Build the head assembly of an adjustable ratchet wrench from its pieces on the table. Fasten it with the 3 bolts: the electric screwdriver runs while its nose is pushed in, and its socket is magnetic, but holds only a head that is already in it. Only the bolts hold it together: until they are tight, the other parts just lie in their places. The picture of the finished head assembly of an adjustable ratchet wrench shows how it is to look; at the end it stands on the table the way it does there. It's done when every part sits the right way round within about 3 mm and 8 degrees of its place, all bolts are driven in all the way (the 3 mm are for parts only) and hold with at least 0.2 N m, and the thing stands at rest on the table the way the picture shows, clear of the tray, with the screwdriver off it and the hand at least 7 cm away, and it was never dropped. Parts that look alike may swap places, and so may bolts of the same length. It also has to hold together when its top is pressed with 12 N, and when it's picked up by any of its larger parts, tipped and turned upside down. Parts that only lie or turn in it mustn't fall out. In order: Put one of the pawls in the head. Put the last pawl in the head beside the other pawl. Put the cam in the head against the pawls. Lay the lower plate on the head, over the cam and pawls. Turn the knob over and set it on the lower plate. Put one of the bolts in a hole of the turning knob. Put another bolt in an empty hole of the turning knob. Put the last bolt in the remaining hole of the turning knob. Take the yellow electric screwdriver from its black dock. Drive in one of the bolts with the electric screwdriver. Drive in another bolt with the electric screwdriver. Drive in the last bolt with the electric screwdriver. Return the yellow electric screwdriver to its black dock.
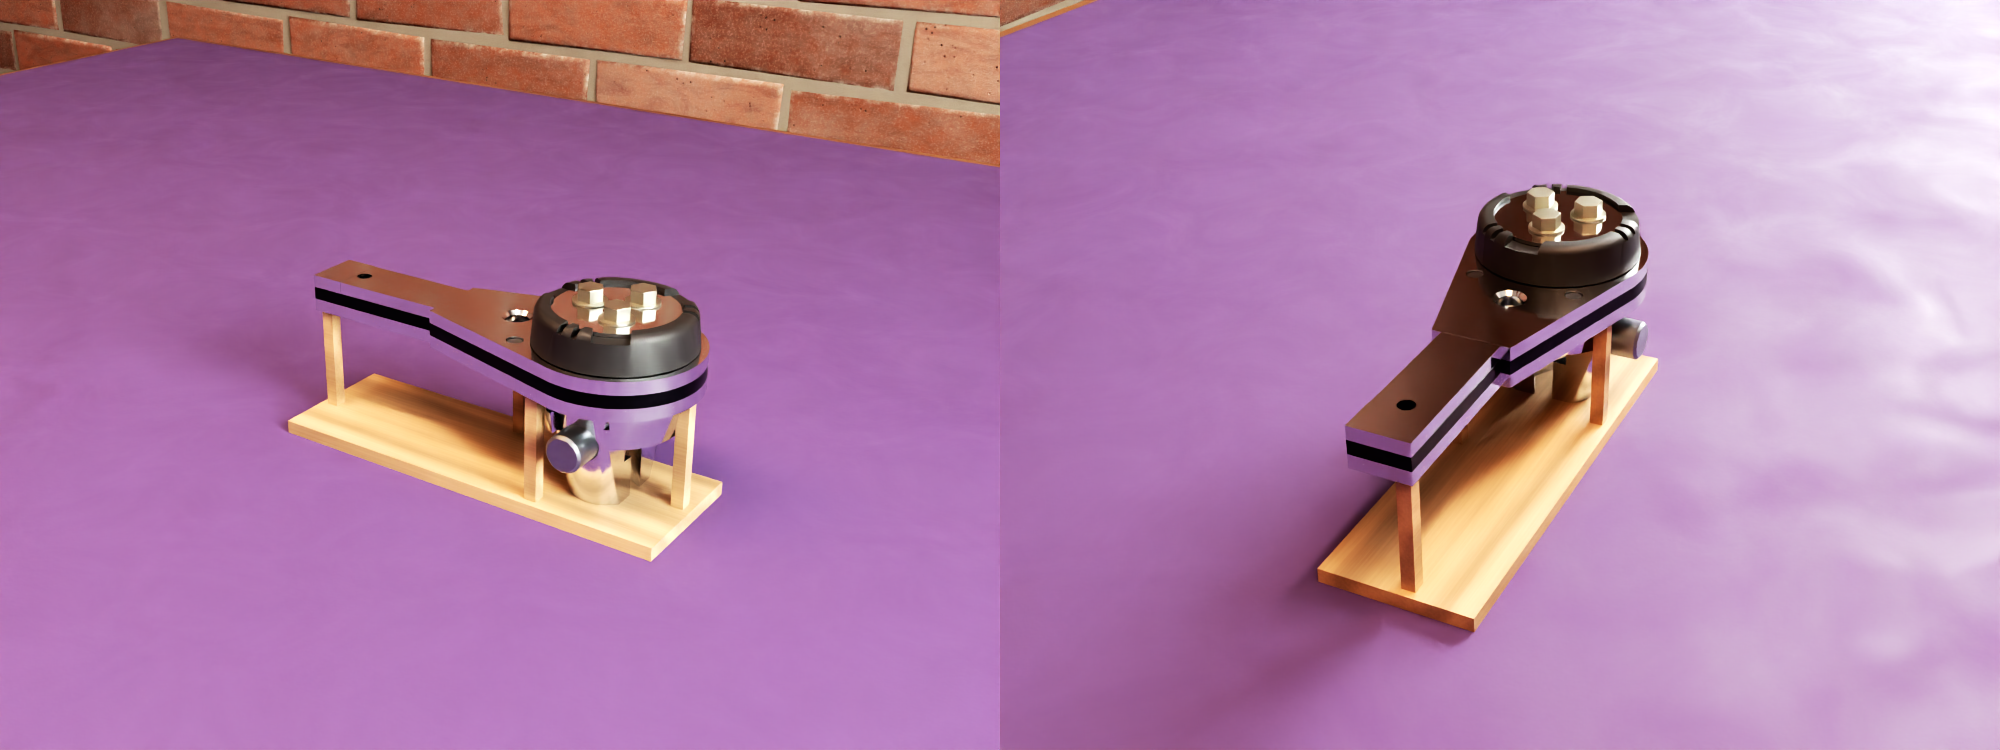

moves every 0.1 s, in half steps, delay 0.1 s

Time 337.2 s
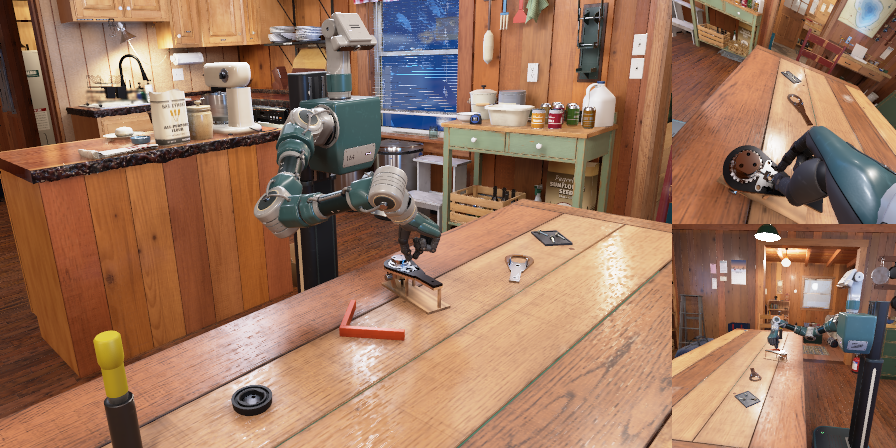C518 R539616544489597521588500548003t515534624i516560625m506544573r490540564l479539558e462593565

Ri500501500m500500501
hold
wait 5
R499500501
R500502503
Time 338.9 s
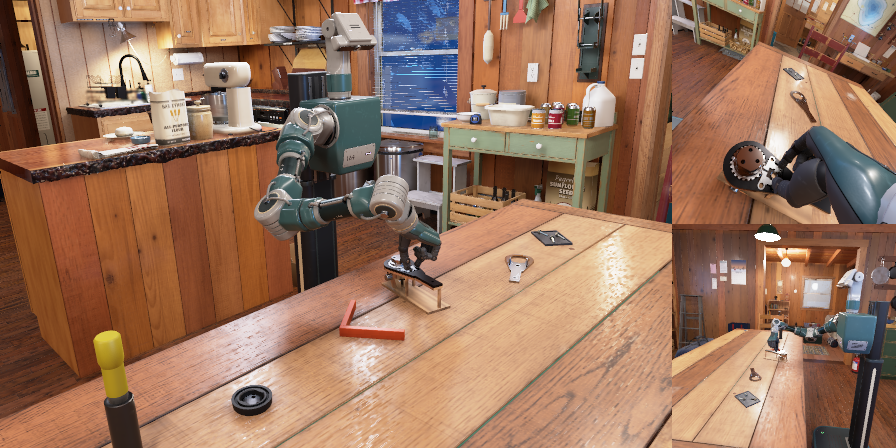C518 R540620544488597521587501549005t515532624i516561625m506544574r490540566l479539559e463594565

R501504504
hold
R500502503
R499502501
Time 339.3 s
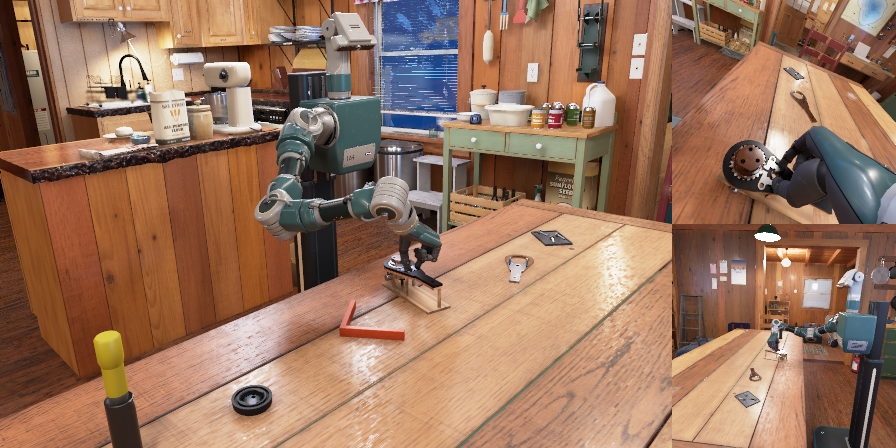C518 R540621544488597521587501549005t515532624i516561625m506544574r490540566l479539559e463594565

R499504501
hold
R498504504
hold
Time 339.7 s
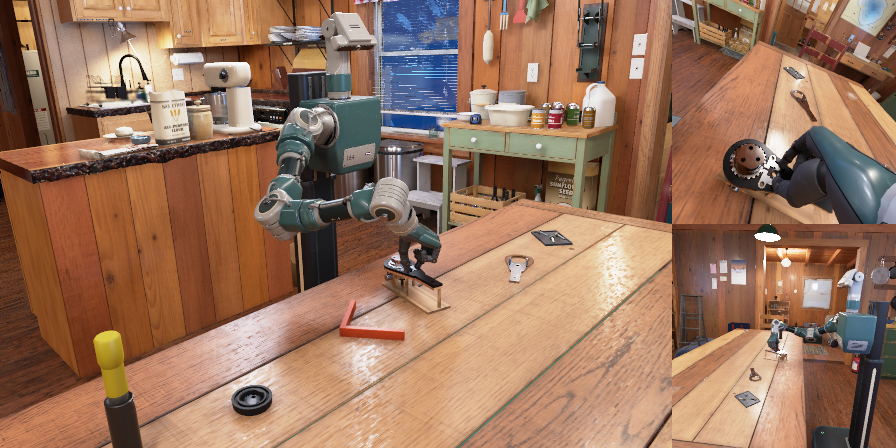C518 R540621544488597521587500549005t515533624i516561625m506544574r490540566l479539559e463594566

R500498503
hold
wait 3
Rt501499500
hold
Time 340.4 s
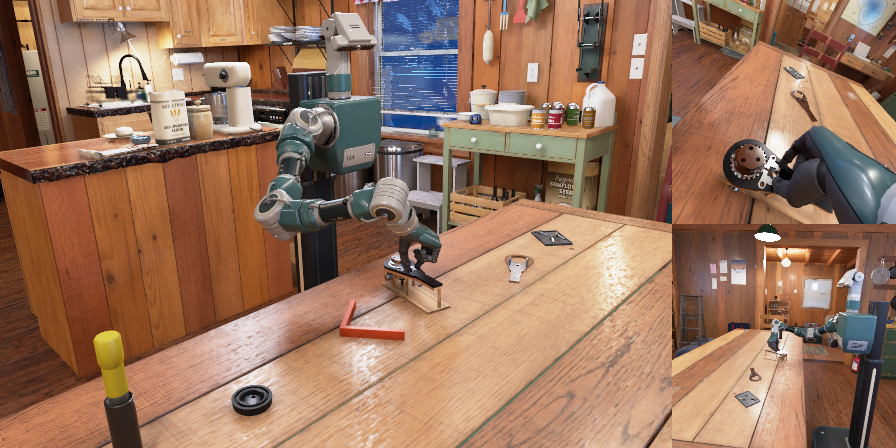C518 R540621544488597521587501549005t515533624i516561625m506544574r490540566l479539559e463594565

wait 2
Rt500499501
R500500503
Rt500501500i500499500
Rt499506500i500496501
R500502503
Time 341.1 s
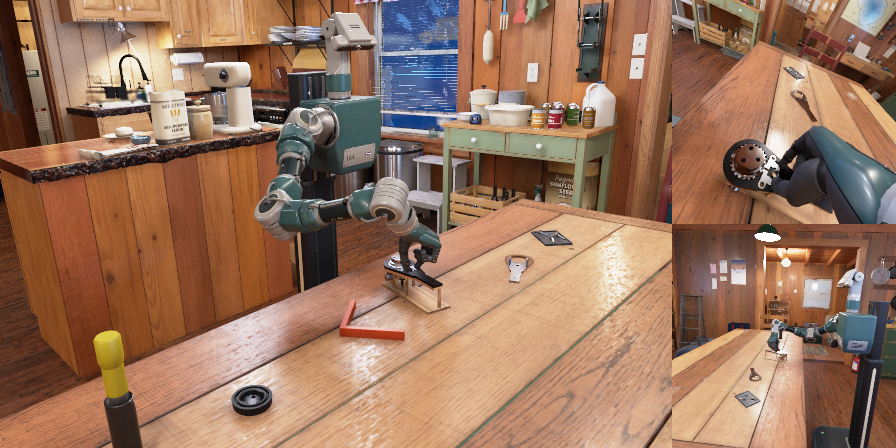C518 R540621544488597521587501549005t516532625i516560625m506544574r490540566l479539559e463594565

Rt500506500i501495500
R500502503t500501499i501492499
Rt500505498i501494498
R500500503t500508497i501492497m500500497r500500498l500500498
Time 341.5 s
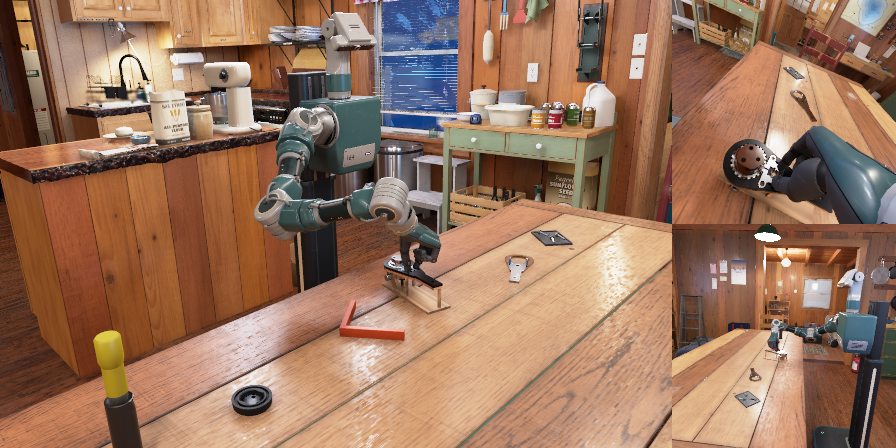C518 R540621544488597521587500549001t515534625i516557627m506544574r490540566l479539559e463594565

Rr500500497
Rm500500497r500500497l501500497
R500502503m500500497r500500497
Rm500500497r500500497l501501498
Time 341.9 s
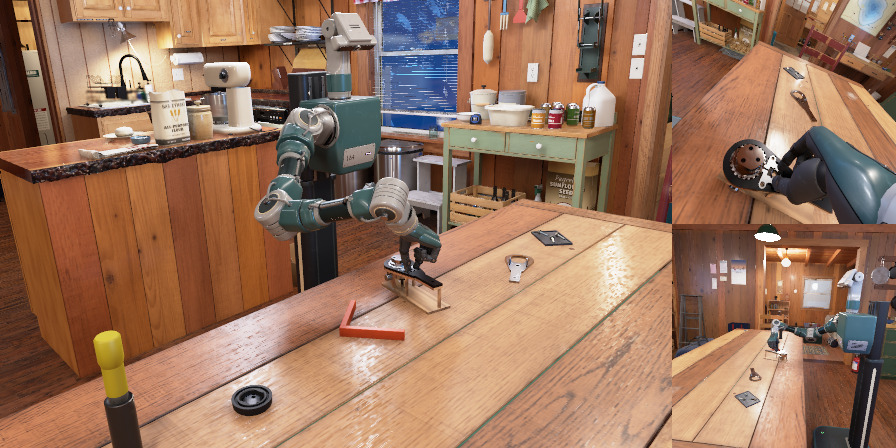C518 R540621544488597521587500548001t515535625i516557626m506544570r490540563l479539556e463594565

R500500503m500500497l500501498
Rm500500497r500501498
Rl500501499
Rr500501499
Rr500501499l500500499
hold
Re511516509
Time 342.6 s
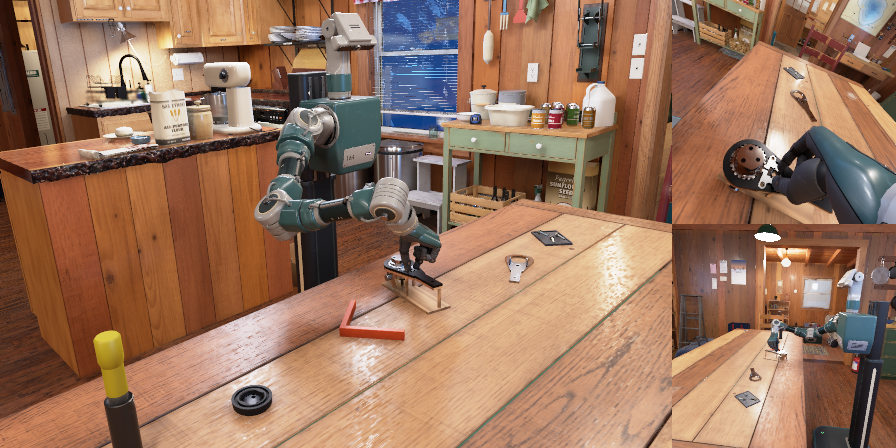C518 R540621544488597521587501548001t515535625i516557626m506544567r490541559l479541554e463594566

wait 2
R500500503500500500500
hold
R500498503t500506498i501495498m500500502r500500502l500500502
R500496503t500503499i500499499r499500503l500500503
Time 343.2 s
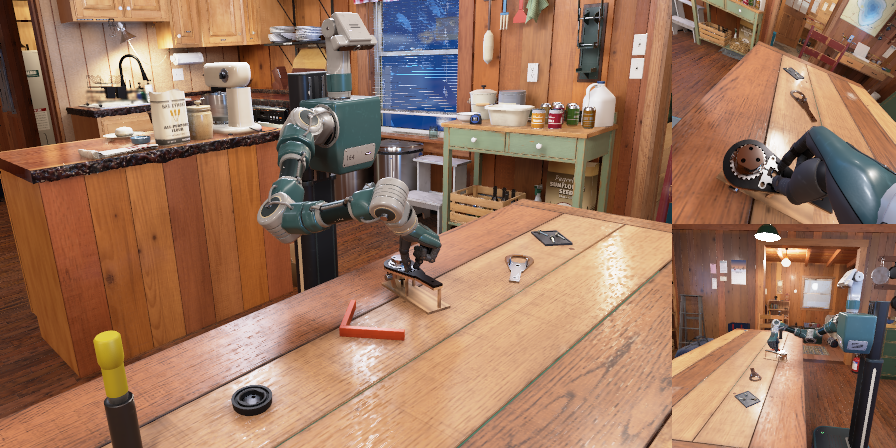C518 R540621544488597521587500548001t515535625i516557626m506544567r490541559l479541553e464596567

R499490501t500500499i500501500m500498505r500500504l500499503
R499484499i500501500m500499504r500500503
R503478489m500499504l500500502
R505478479t500500501m500501503r500499503l501499503
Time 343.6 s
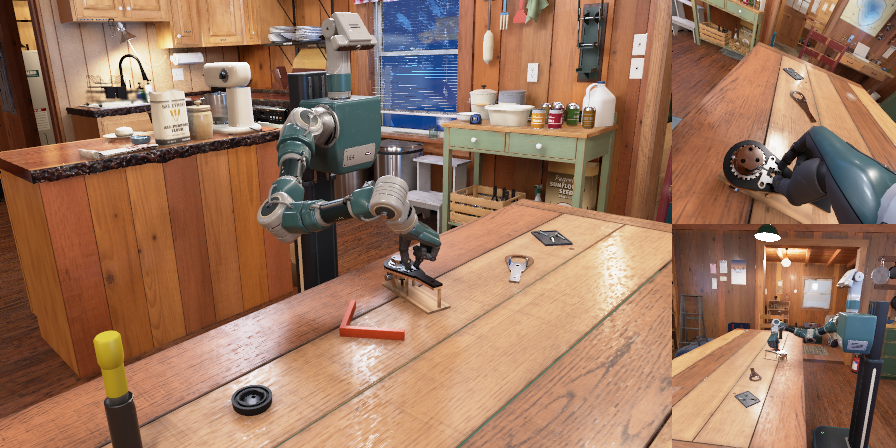C518 R540619543488597521587500548001t515535624i516559626m507543572r490541563l478540557e465595566

R505482482
R503488489
R502492496
hold
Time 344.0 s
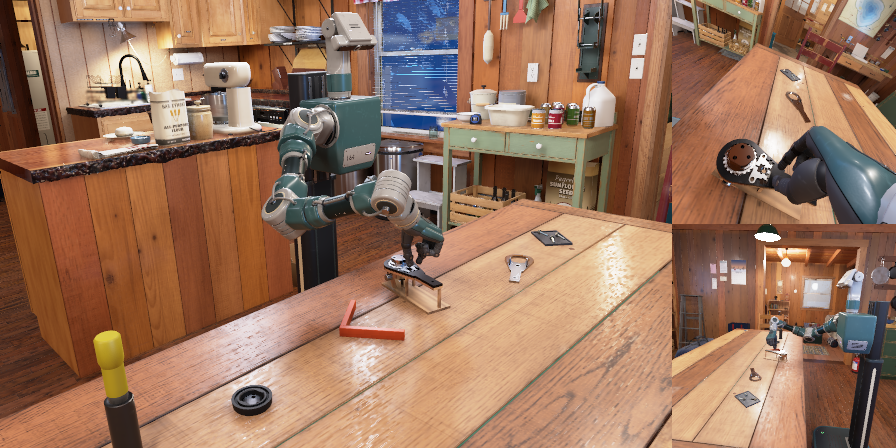C518 R540616539488597521587500548002t515535625i516559626m507544574r490540566l479539559e468593564

hold
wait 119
Rt500496501i499506501
Rt500482502i499521502
Rt500466501i499536500
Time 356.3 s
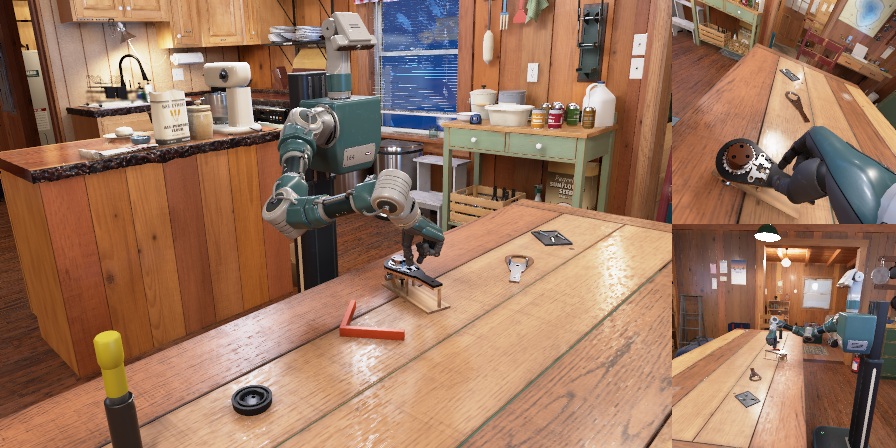C518 R540616539488597521587500548010t515530626i515566627m507544574r490540566l479539559e468593564

Rt500460498i499538497
Rt500469496i500527496
Ri501512497
hold
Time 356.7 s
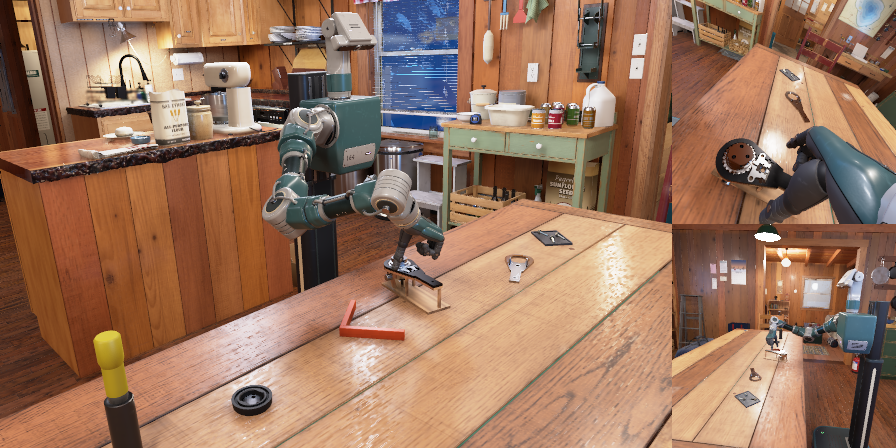C518 R540616539488597521587500548069t515490624i515604624m507544574r490540566l479539559e468593564

hold
hold
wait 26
R497498503500502500500t500505502i500494501
R496496501500508500500t500511502i500489501
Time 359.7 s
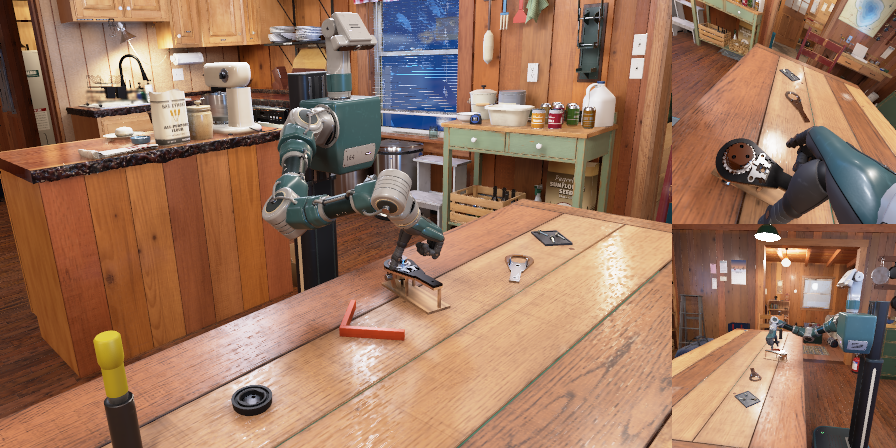C518 R540616539488597521588500548069t515488623i515601625m507544574r490540566l479539559e467593564

R490494501501516501500t500511501i500489500
R482492504504524502500t500512500
R476490495504536502500i500493491
R478488482504546502500i500489483
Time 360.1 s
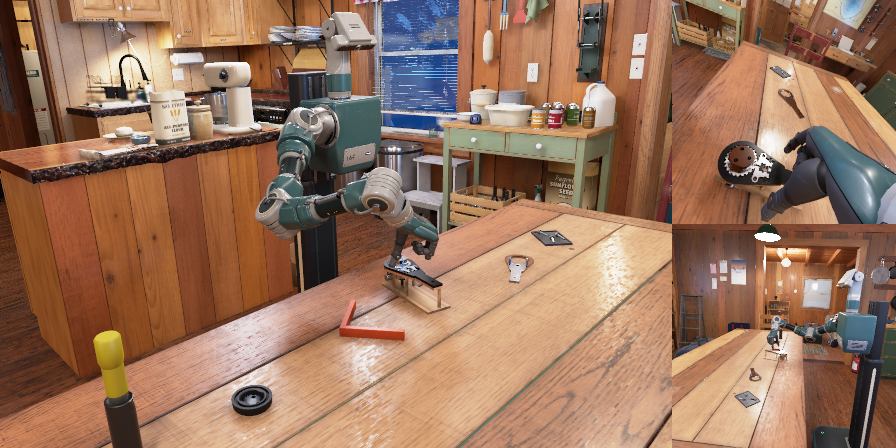C518 R537614539491596525595500531047t515504626i515588624m507544574r490540566l479539559e461594566

R484486466507550502500t500500497i501489483
R494488450508550500500t500504493i501491490
R509488434507548499500t501511485i501497497
R521486420506548500500t501511484i501496500
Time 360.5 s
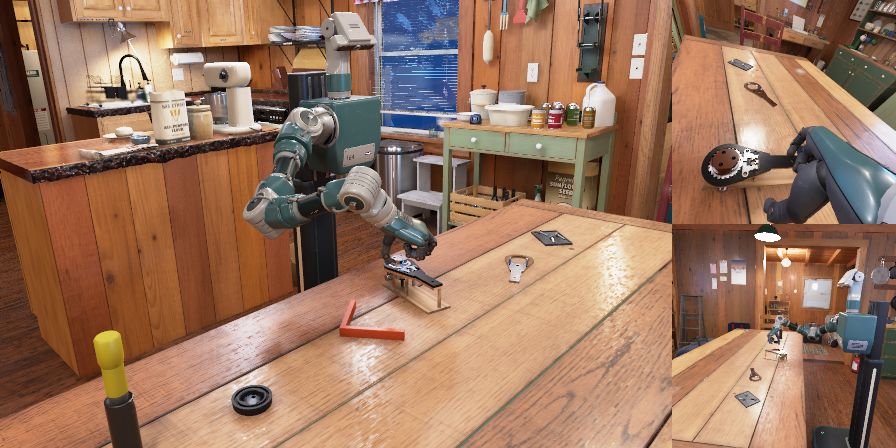C518 R536612528502595532600500495035t516510618i516575607m507544574r490540566l479539559e457592566

R528486413506548500500t501510488
R528490407504546499500t499499501i500498500
R527488406503546497500t499501500i500496499m500500498r500500498l500501498
R526484412503546497500t500501499m500500497r500500497l500500497
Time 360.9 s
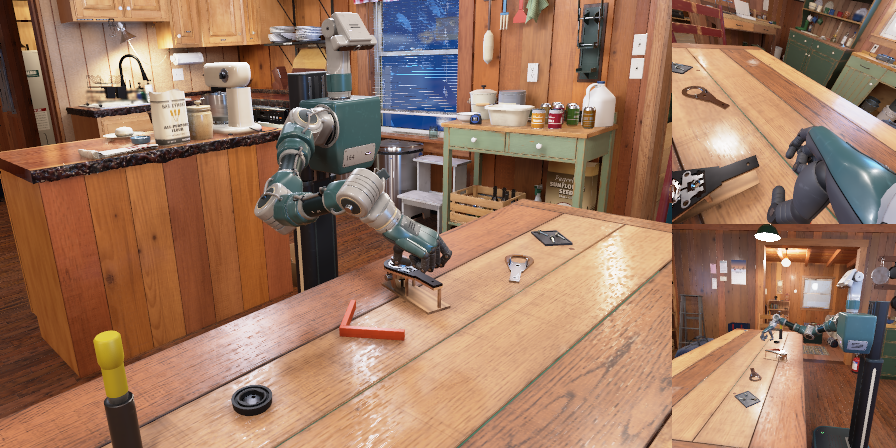C518 R542609508514593534592500461027t516516610i517572607m507544574r490540566l479539559e466588562

R523484423503542497500m500500497r500500497
R517488440503536497500m500500497r500500497l500500498
R511490456501526499500t501503499i500503501m500500503r500500502l500500502
R509492472500516500500r500500502
